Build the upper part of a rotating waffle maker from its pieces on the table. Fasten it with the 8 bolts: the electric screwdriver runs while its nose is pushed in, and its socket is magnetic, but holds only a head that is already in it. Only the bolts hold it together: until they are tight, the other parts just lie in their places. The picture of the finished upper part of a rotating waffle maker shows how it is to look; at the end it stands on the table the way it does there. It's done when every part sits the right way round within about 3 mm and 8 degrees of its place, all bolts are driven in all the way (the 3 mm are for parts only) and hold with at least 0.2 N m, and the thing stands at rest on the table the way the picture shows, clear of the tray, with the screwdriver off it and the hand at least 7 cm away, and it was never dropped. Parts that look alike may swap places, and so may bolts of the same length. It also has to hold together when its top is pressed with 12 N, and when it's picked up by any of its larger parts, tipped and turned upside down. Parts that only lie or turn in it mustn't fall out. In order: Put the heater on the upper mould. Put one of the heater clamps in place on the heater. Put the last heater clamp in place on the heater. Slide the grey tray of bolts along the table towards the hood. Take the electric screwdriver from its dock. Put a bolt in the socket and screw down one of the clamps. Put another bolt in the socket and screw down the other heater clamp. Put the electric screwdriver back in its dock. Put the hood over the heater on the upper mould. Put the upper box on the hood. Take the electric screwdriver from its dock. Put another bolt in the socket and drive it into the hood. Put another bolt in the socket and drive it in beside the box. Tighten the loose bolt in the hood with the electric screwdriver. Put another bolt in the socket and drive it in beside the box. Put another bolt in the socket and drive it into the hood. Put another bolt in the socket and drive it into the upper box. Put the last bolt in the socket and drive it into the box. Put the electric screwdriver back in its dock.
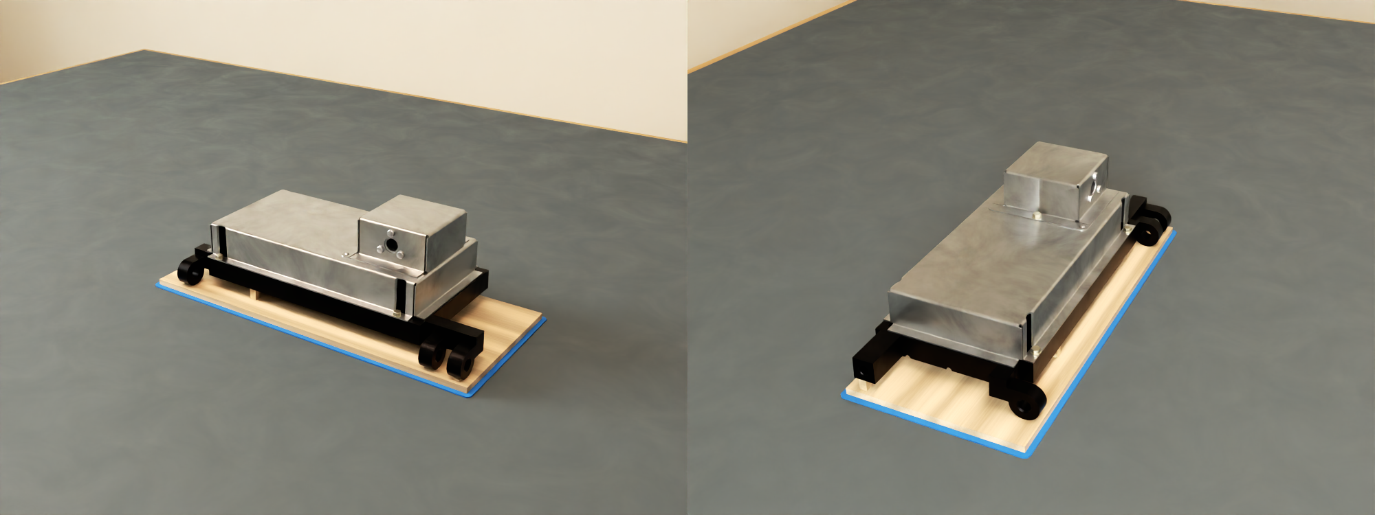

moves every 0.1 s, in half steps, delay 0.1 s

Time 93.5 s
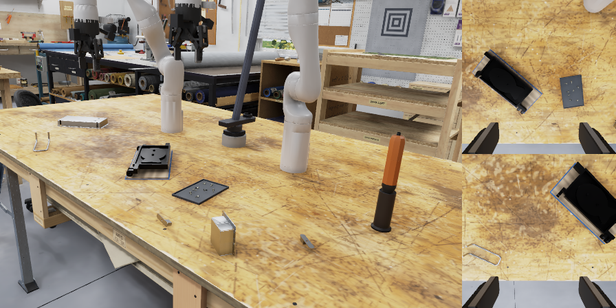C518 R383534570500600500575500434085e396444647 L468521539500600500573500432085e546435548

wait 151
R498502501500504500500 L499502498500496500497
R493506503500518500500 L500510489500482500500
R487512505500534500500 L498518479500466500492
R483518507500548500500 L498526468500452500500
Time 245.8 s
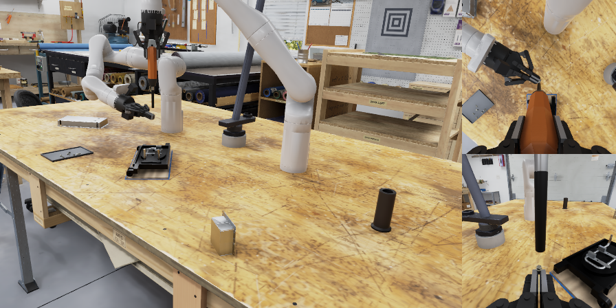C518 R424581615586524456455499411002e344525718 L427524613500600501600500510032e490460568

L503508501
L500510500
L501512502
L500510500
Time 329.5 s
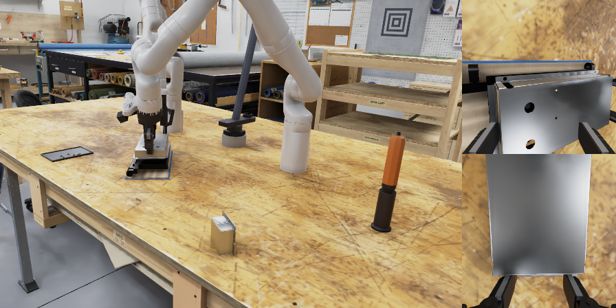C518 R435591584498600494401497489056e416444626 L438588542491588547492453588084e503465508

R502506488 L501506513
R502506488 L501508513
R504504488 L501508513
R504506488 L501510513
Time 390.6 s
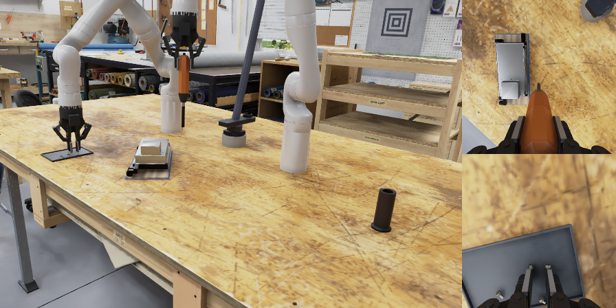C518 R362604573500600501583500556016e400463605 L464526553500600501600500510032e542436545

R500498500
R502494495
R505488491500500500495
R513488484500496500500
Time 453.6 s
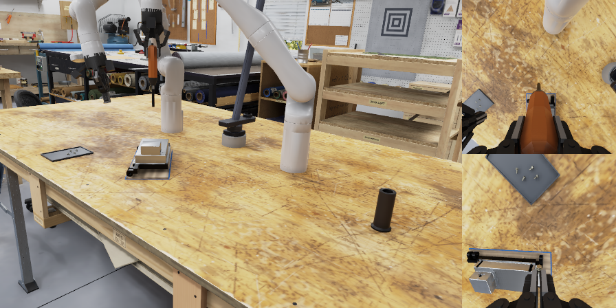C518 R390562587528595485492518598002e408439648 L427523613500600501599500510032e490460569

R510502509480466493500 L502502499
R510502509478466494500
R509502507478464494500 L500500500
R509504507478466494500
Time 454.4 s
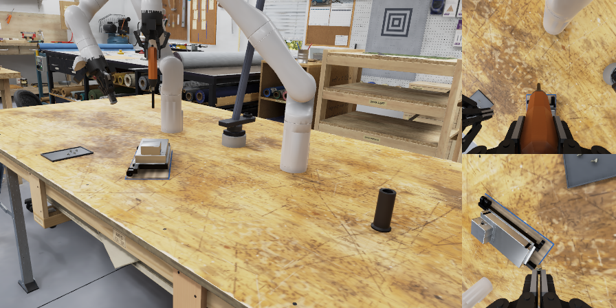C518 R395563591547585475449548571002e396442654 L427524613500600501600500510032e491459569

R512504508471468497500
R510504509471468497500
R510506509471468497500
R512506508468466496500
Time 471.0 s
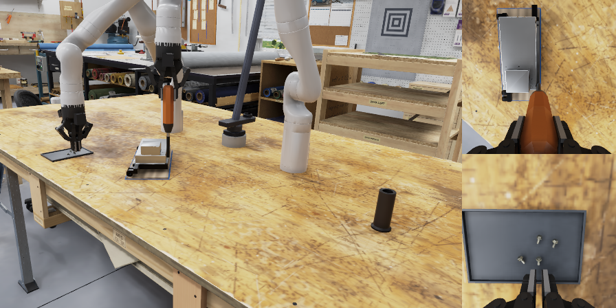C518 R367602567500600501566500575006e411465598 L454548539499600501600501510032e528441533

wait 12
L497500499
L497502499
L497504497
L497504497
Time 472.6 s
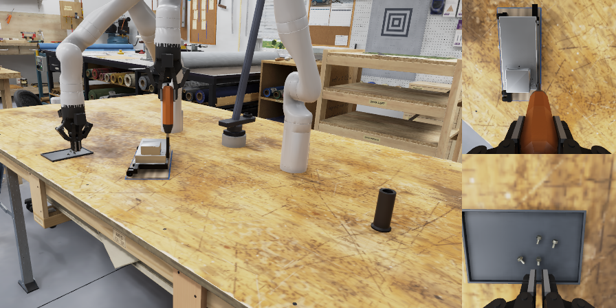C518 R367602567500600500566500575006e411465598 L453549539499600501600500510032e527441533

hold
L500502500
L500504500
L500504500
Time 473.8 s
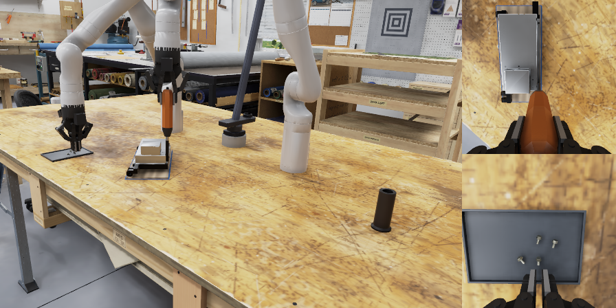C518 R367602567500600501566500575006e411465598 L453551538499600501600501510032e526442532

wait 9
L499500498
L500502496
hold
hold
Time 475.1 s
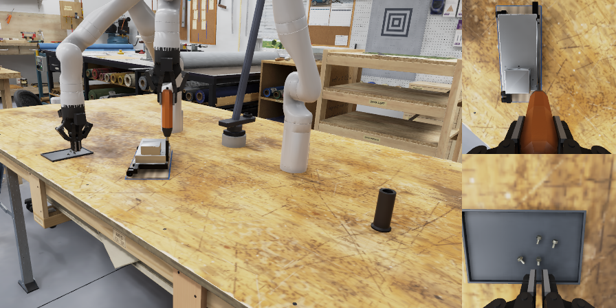C518 R367602567500600500566500575006e411465598 L453551538499600502600500509032e526442532

L499502503
hold
hold
hold
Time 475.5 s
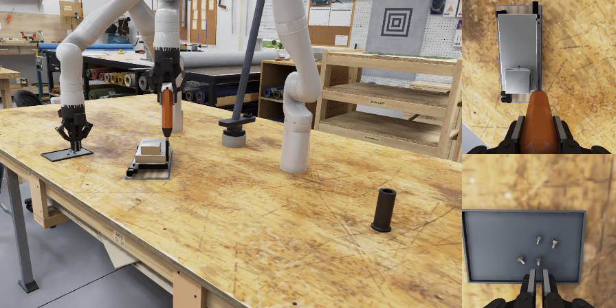C518 R367602567500600500566500575006e411465598 L453552538500600501600500510032e526442532

hold
hold
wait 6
L500504500
L500506500
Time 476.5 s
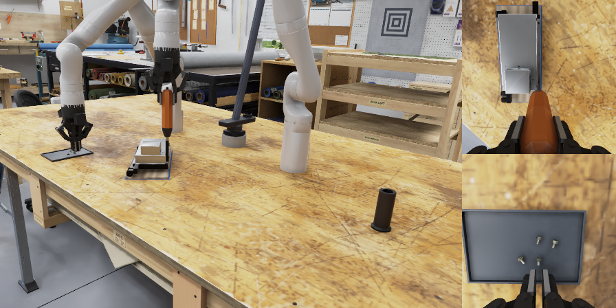C518 R367602567500600500566500575006e411465598 L453552538500600501600500510032e526442532

L500506500
L500506500
L500508500
hold
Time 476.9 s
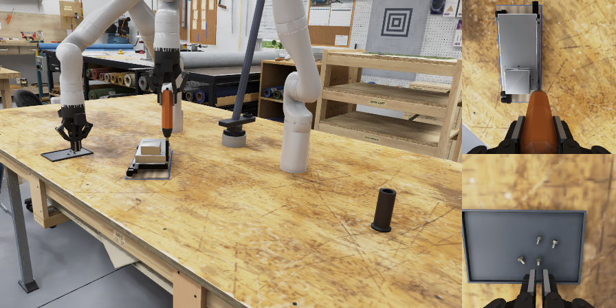C518 R367602567500600500566500575006e411465598 L453552538500600501600500510032e526442532

hold
L500506500
hold
hold
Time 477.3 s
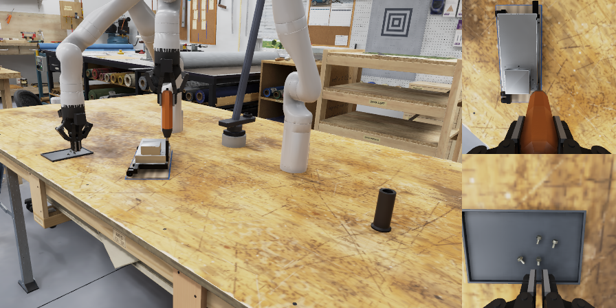C518 R367602567500600500566500575006e411465598 L453552538500600501600500510032e525442532

hold
L500506500
L500508500
hold
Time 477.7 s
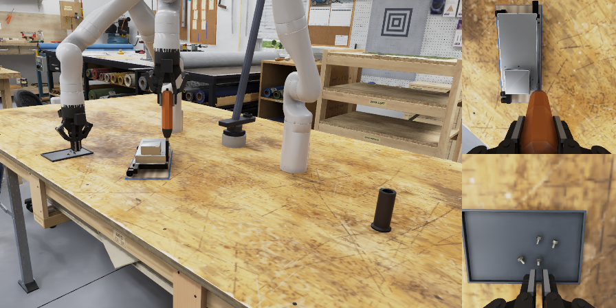C518 R367602567500600500566500575006e411465598 L453552538500600501600500510032e525442532

hold
hold
L500508500
hold
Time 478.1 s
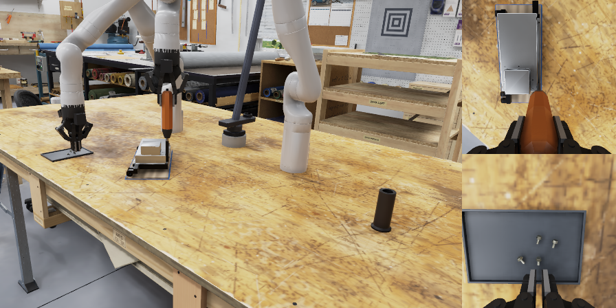C518 R367602567500600500566500575006e411465598 L453553538500600501600500510032e525442532

hold
hold
hold
L502508499
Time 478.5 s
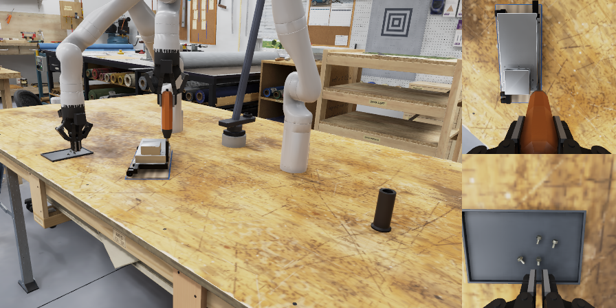C518 R367602567500600500566500575006e411465598 L453553538500600501600500510032e525442532

hold
hold
hold
L500508500
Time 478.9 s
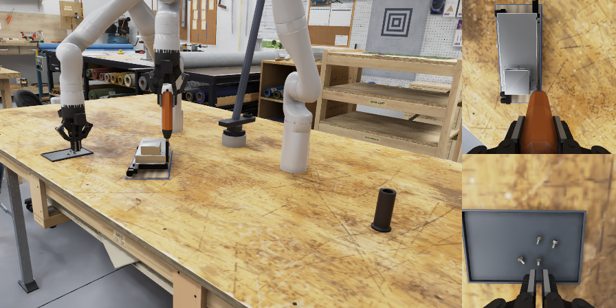C518 R367602567500600500566500575006e411465598 L453553538500600501600500510032e525442532

hold
hold
hold
hold
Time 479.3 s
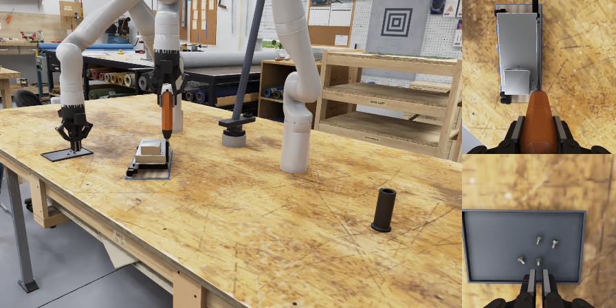C518 R367602567500600500566500575006e411465598 L453553538500600501600500510032e525443532

L500508500
hold
hold
hold
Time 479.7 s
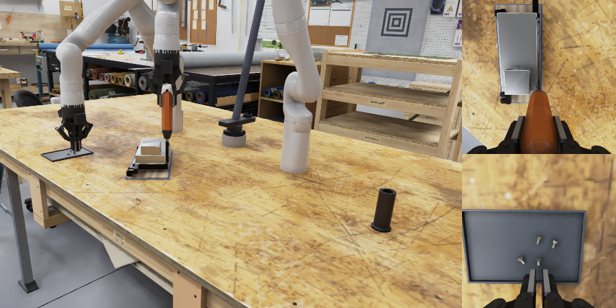C518 R367602567500600500566500575006e411465598 L453553538500600501600500510032e525443532

hold
hold
hold
hold
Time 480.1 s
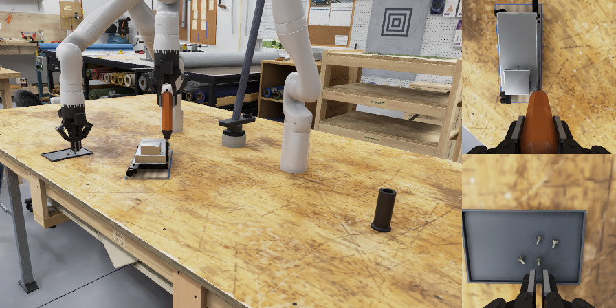C518 R367602567500600500566500575006e411465598 L453553538500600501600500510032e525443532

hold
hold
hold
hold
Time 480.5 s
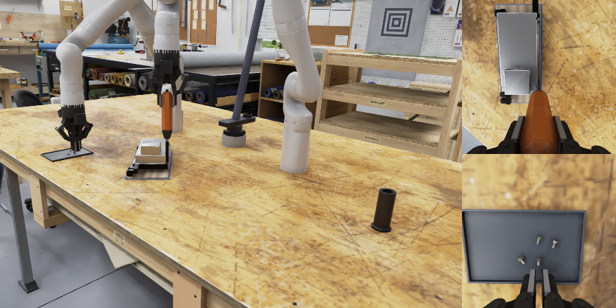C518 R367602567500600500566500575006e411465598 L453553538500600501600500510032e525443532

hold
R500504500500502500500
R499508498500504500500
R500512500500504500500
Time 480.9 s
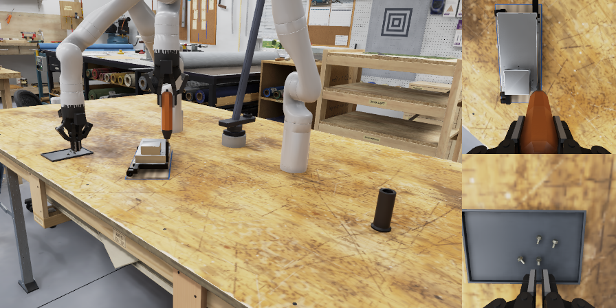C518 R367602567499600500567500575006e411465598 L453553538500600501600500510032e525443532

R499510498
R500508500
R500506500
R500506500
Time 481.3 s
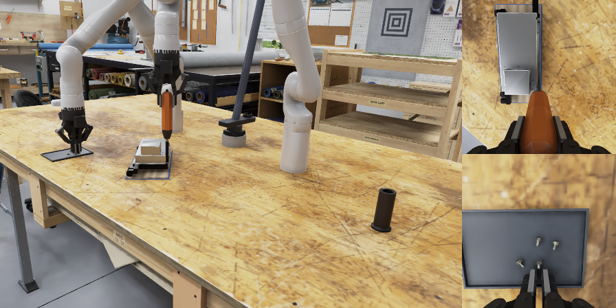C518 R367605567500600500568500573006e411466596 L453553538500600501600500510032e525443532

R501506502
hold
R497500503
R495500504
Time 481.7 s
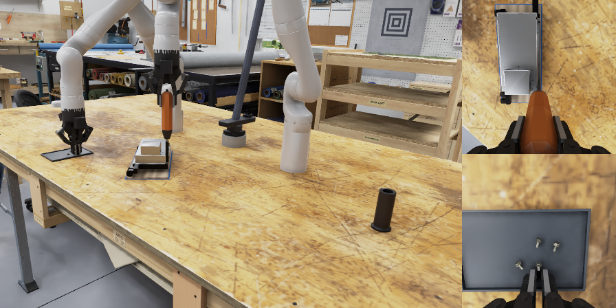C518 R367606567499600500568500573006e410466596 L453553538500600501600500510032e525443532

R495500504
R497500503
R498502501
hold
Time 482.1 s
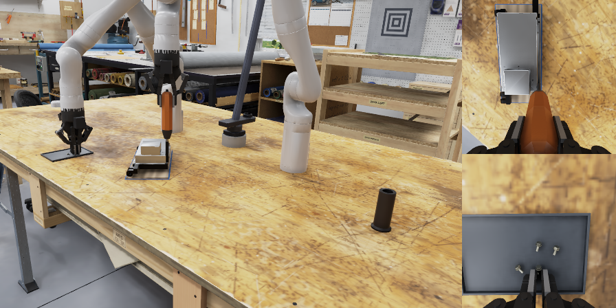C518 R366606568500600500568500573006e410466596 L453553538500600501600500510032e525443532

R502504499500500500494
hold
hold
R501504502
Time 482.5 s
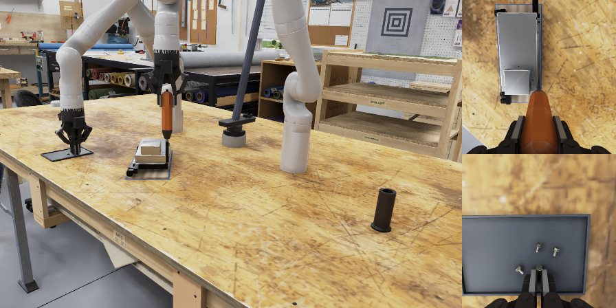C518 R366606568499600500568500573002e410466597 L453553538500600501600500510032e525443532

hold
hold
hold
hold
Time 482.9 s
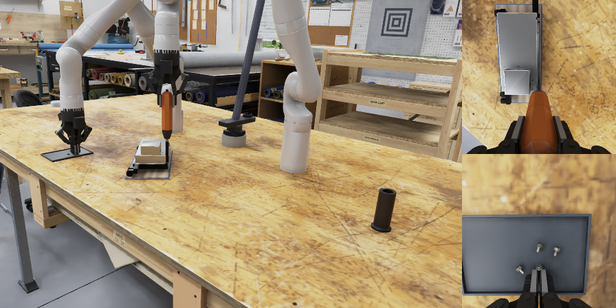C518 R366606568499600500568500573002e410466596 L453553538500600501600500510032e525443532

hold
hold
hold
hold
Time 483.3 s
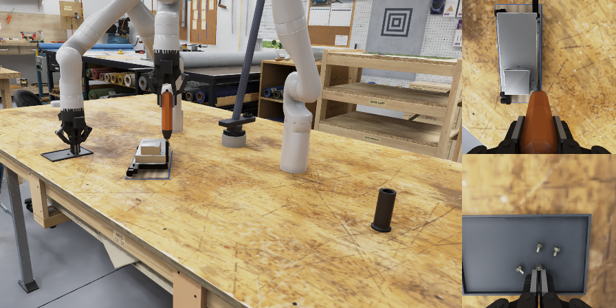C518 R366606568499600500568500573002e410466596 L453553538500600501600500510032e525443532

hold
hold
hold
hold
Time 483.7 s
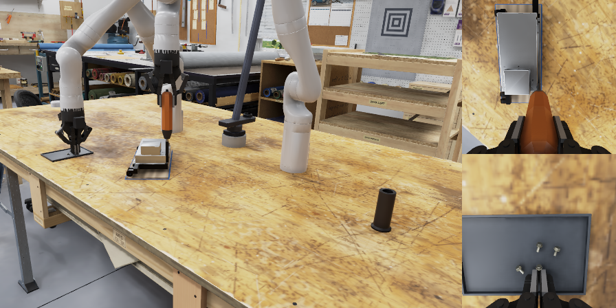C518 R366606568499600500568500573002e410466596 L453553538500600501600500510032e525443532

hold
hold
hold
hold
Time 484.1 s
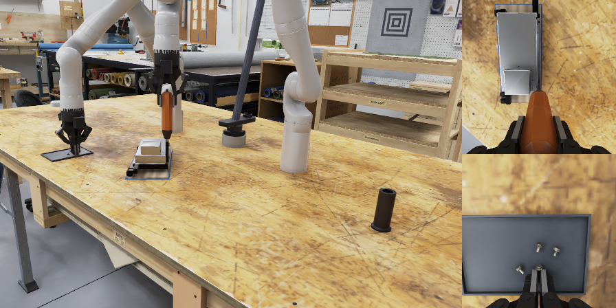C518 R366606568499600500568500573002e410466596 L453553538500600501600500510032e525443532

hold
hold
hold
hold
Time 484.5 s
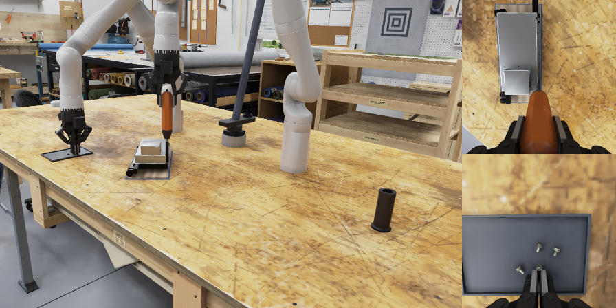C518 R366606568499600500568500573002e410466596 L453553538500600501600500510032e525443532

hold
hold
hold
hold
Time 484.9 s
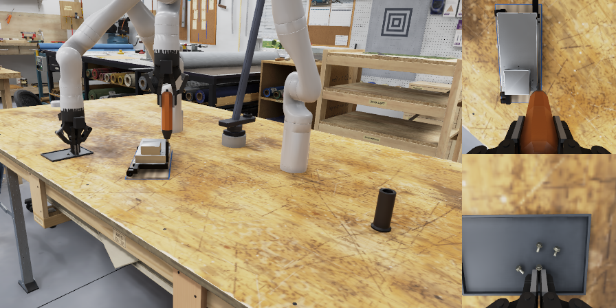C518 R366606568499600500568500573002e410466596 L453553538500600501600500510032e525443532

hold
hold
hold
hold
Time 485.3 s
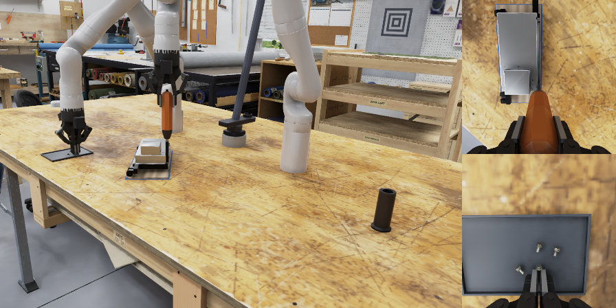C518 R366606568499600500568500573002e410466596 L453553538500600501600500510032e525443532

hold
hold
hold
hold
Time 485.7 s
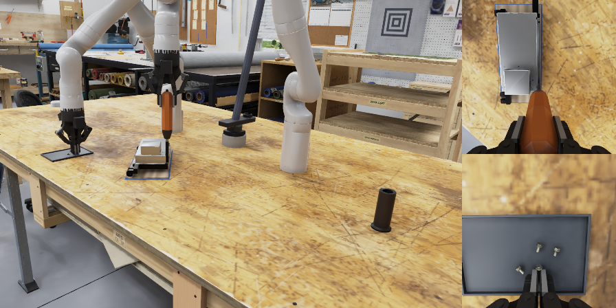C518 R366606568499600500568500573002e410466596 L453553538500600501600500510032e525443532

hold
hold
hold
hold
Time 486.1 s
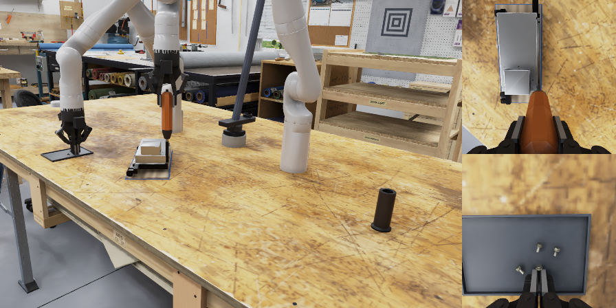C518 R366606568499600500568500573002e410466596 L453553538500600501600500510032e525443532

hold
hold
hold
hold
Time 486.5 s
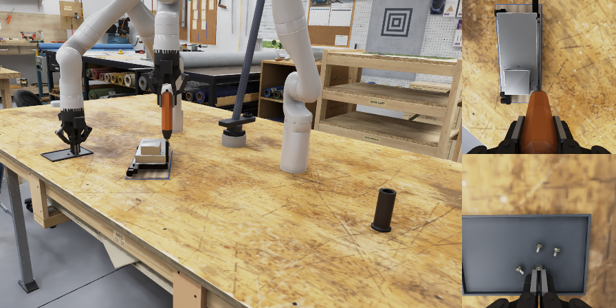C518 R366606568499600500568500573002e410466596 L453553538500600501600500510032e525443532

hold
hold
hold
hold
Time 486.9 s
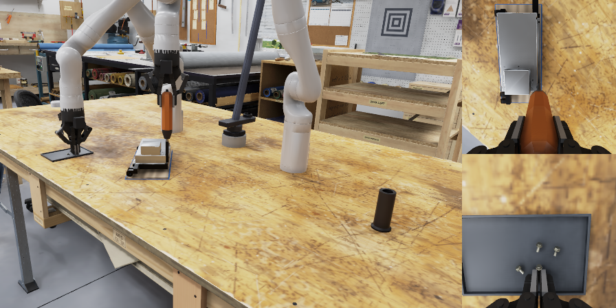C518 R366606568499600500568500573002e410466596 L453553538500600501600500510032e525443532

hold
hold
hold
R501496502 L502504499
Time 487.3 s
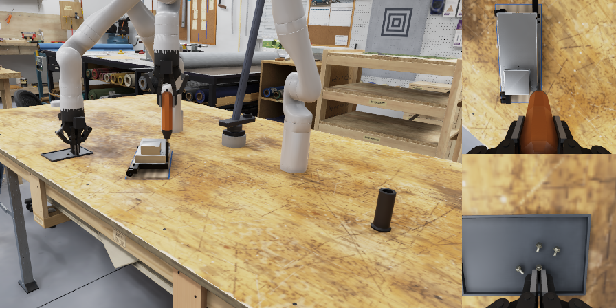C518 R366606568499600500568500573002e410466596 L453553538500600501600500510032e525443532

R503480501499498498500 L502496499
R503462503498490496500 L502488499
R509454507495476493500 L500482500
R516458513493464488500 L501468502
